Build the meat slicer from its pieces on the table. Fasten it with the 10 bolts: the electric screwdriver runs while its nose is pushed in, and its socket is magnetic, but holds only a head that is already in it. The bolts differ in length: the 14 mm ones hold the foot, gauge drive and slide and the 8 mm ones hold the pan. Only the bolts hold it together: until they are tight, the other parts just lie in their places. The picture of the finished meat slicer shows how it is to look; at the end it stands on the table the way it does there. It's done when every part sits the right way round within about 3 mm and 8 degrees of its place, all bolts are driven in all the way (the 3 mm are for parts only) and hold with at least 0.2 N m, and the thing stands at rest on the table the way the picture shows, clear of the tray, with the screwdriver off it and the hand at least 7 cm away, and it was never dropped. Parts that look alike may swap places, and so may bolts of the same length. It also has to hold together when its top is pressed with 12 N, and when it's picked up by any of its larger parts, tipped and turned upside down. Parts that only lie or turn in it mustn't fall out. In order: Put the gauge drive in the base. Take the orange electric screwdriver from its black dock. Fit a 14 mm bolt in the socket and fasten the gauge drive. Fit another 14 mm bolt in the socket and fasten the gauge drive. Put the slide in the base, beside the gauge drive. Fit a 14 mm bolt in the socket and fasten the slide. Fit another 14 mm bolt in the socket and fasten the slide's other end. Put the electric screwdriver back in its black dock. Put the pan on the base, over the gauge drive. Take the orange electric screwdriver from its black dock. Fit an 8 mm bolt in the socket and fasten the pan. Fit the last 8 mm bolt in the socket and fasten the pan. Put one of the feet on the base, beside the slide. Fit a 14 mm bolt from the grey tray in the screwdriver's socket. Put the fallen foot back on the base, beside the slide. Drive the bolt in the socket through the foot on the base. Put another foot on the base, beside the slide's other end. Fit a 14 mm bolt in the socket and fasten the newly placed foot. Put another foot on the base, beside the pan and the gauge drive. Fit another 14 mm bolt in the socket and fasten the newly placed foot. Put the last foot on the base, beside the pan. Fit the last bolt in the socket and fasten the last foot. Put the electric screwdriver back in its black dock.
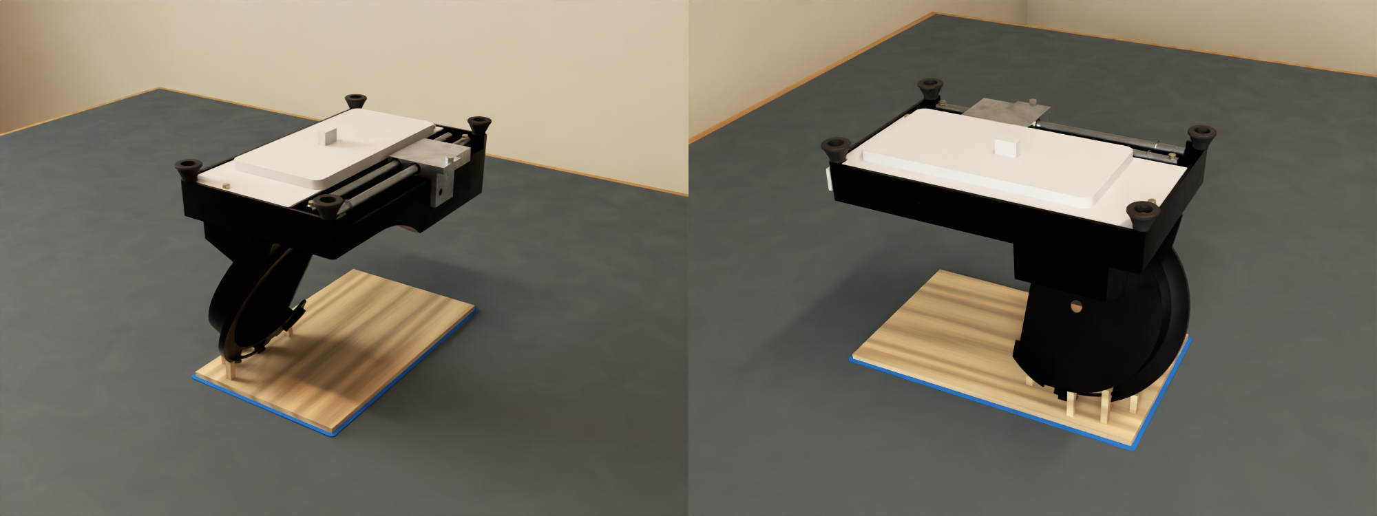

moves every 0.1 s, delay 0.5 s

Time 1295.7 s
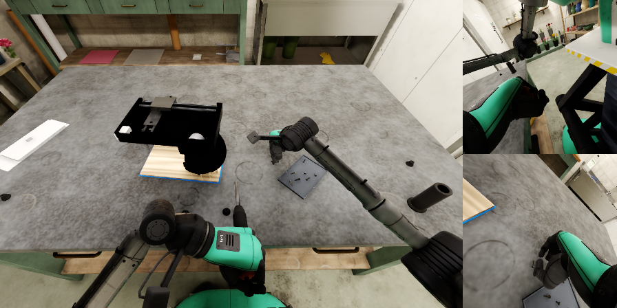C551 R536626350502600496490504599000t517537606i518557608m507543573r490541565l478539560e589587260 L511611260528591470404527494000t536435602i520464571m505465570r491469565l478469560e423602216

R498503502500450501500
R498502502500454501500
R498502501499465500500 Li503493485
R498501501499477500500 Lm501491485l500490488
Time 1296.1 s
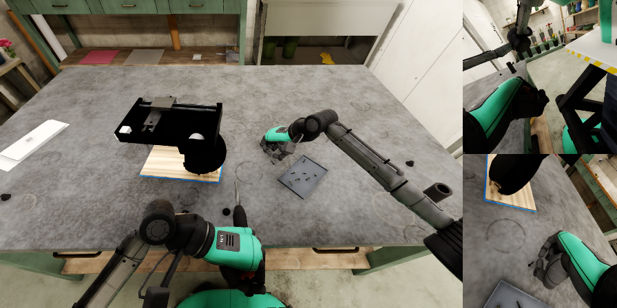C551 R536628351504600497422505562000t517537606i518557608m507543574r490540566l479539559e594580266 L510611260528591470404527494000t536435602i520464571m505465570r491469565l478469560e423602216

R499500500500489500500
R500499500
hold
hold
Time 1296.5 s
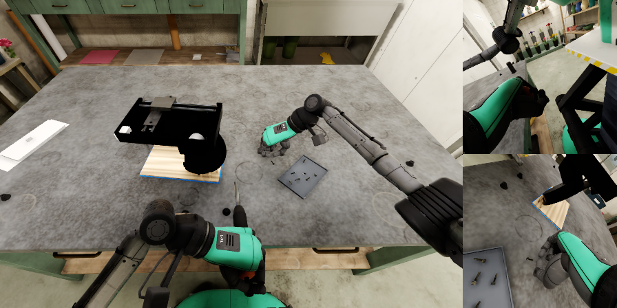C551 R535629352503600501400503494000t517537606i518557608m507543574r490540566l479539559e583574279 L511611260527591470404527494000t536435602i520464571m505465570r491469565l478469560e423602216

Lr499490489
Li502493484
hold
Lt498495497
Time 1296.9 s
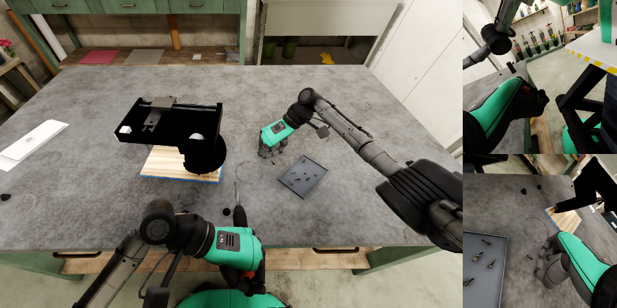C551 R535630353503600501404503473000t517537606i518557608m507543574r490540566l479539559e577571283 L511611260528591470404527494000t536435602i520464571m506465570r491469565l478469560e423602216

Lm500490485
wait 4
Lr500489490
hold
hold
hold
Lr501489489
L502495501i501492485
L506489501502499500500m500490485
L513478501502498500500t497494497
L520468501502498500500
L525463502503497501500
L527462503503496501500r499490489e523504535
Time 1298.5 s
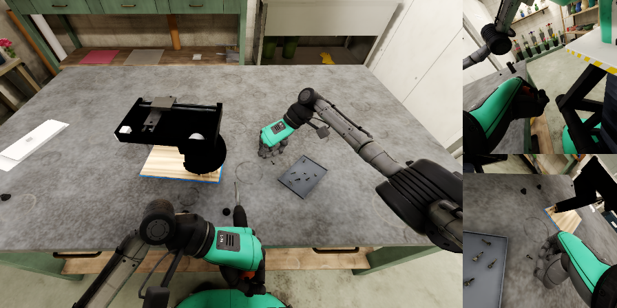C551 R535630353503600501404503473000t517537606i518557608m507543574r490540566l479539559e577571284 L511611260528591470404527494000t537435602i520464571m506465570r491469565l478469560e423602216

L531468503503497500500e514499546
L536477502503497500500e508494551
L541487503502496500500i502493485e509490550
L545493504502496500500e512487547
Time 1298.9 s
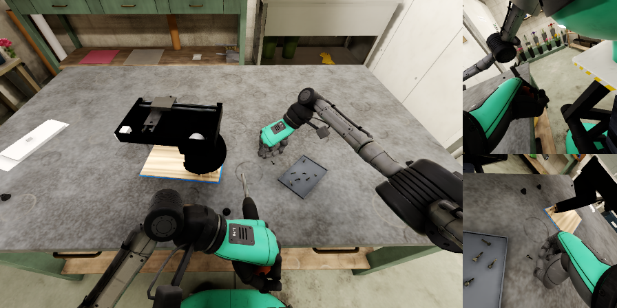C551 R535630353503600501404503473000t517537606i518557608m507543574r490540566l479539559e577571284 L519599261528592473404527491000t536435602i519464571m506465570r492469565l478469560e431605224

L544502504503497500500e517490533
L541510503503496499500
L535521502503496499500
L528531502503496499500
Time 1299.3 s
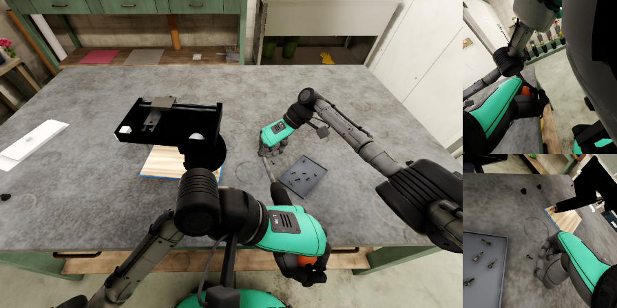C551 R535630353503600501404503473000t517537606i518557608m507543574r490540566l479539559e577571283 L532589262529593477404526488000t536435602i519464571m505465570r491469565l478469560e436604240

L523540501503496500500
L522544501503496500500r499490490
L520543501503496499500
L518541501502496499500t498495497i503493485
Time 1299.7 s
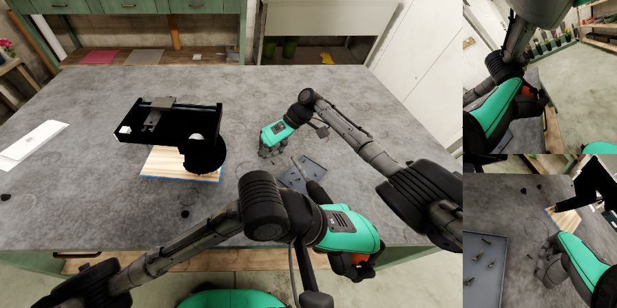C551 R535630353503600501404503473000t517537606i518557608m507543574r490540566l479539559e577571283 L550592263529594481405526483000t536435602i520464571m505465570r491469565l478469560e444600254

L514533501502497500500
L509522501
L504512500502499500500m499491485
L501504500r499490490
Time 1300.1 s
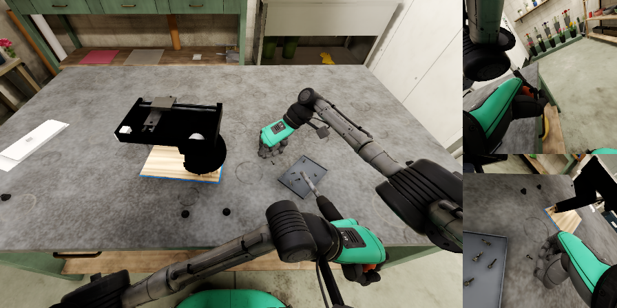C551 R535630353503600501404503473000t517537606i518557608m507543574r490540566l479539559e577571284 L561609264530594485406527480000t536435602i520464571m505465570r491469565l478469560e447601250

hold
hold
Li502493485
Lm500490485
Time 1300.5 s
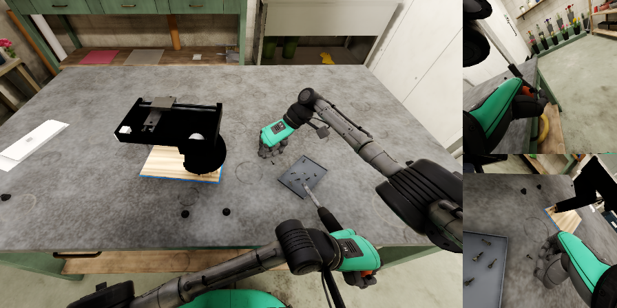C551 R535630353503600501404503473000t517537606i518557608m507543574r490540566l479539559e577571284 L566621264531594487406527477000t537435602i520464571m505465570r491469565l478469560e450602246

hold
hold
hold
hold
Lm501490485
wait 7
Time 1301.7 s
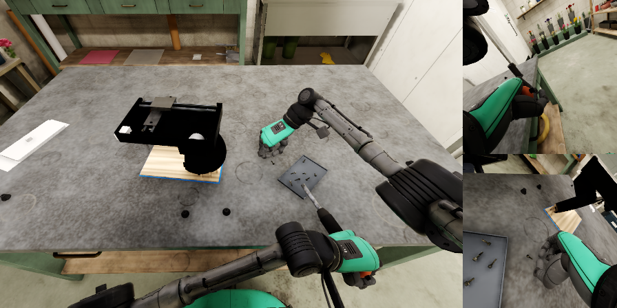C551 R535630353503600501404503473000t517537606i518557608m507543574r490540566l479539559e577571284 L567622264531594487407527477000t536435602i520464571m505465570r491469565l478469560e450603245

Lm500490485
hold
hold
Li501493485
hold
Lr500489490
hold
hold
hold
Lt497495497
hold
Li502493485m500490485
hold
hold
hold
Lr499490489
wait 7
R500501499500499500500t500504500i500495500 L499500504500499499500
R499504499500497500500 L498500512499498496500i503493485
R498507499500496500500i500495500 L497501523498497492500
R498508499501496500500t500503500 L496501536496495486500
R500508499501497500500t501501499i501497498r500500499 L494502544495494483500
R500506499t501504498i501495497m500500497r500500497l500500497 L494502546495493482500t498495498
R500503500 L494505541496494485500
Rm500500497r500500497 L494507532498496491500r500489490
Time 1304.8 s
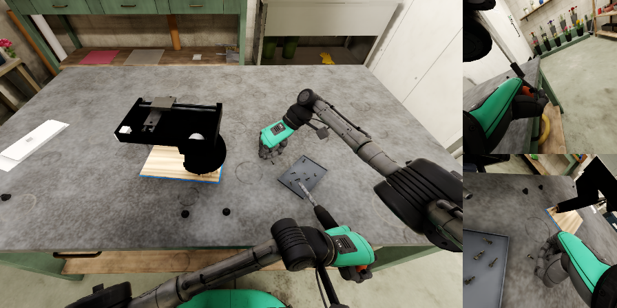C550 R535631353503600501404503471000t517540606i519553608m507543574r490540566l479539559e576571284 L566622268535593486408531475000t536435602i520464571m505465570r491469565l478469560e448603246

Rm500500497r500500497l500500498 L495507523500497496500t498495497i502493485
Rm500500497r500500497l501501498 L496506514
Rm500500497r500500497l501501498 L497504507
Rm500500497r500501498l500501498
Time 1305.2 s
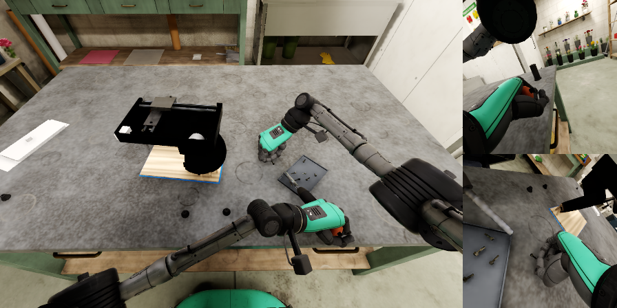C551 R534634352503600502406503467000t518541606i519552608m507543572r490540564l479539558e575571284 L565623286558580483421549464000t537435602i520464571m505465570r491469564l478469560e443601250

Rr500501498l500500498
Rm500501498l500501498 Lt497494496
Rr499501499
Rr499501499
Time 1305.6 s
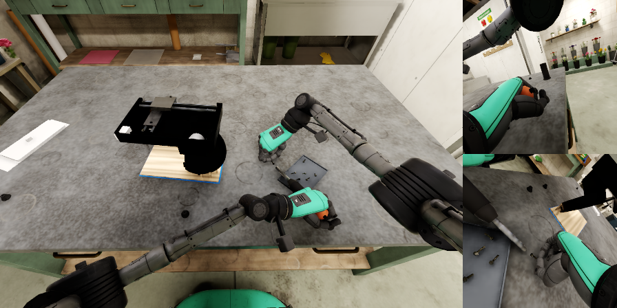C551 R534634352503600502406503467000t518541606i519552608m507543568r490540560l479540555e574571284 L564626295563576484426554460000t537435602i520464571m505465570r491469565l478469560e442599254

Lr501489490
hold
Li501493485
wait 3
Lr499489490
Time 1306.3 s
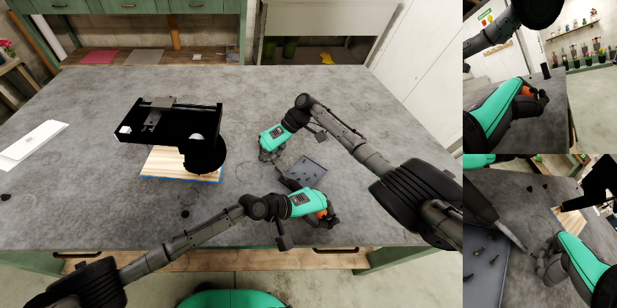C551 R534634352503600502406503467000t518541606i519552608m507544565r490542558l479541552e574571284 L564626295563576484426554460000t537435601i520464571m505465570r492469565l478469560e442599254

hold
Lt498495497
hold
hold
hold
Lt497495498
Li502493485
Lr499490489
hold
hold
hold
hold
hold
Lt498494496
hold
hold
Lr500489490
Ll499490489
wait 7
Lm500490486
hold
hold
Lr501489490l500489489
hold
L499499501
L499500502l500490488
L498501503
L498501503
L498501503
L499501503r499490490
L499501503
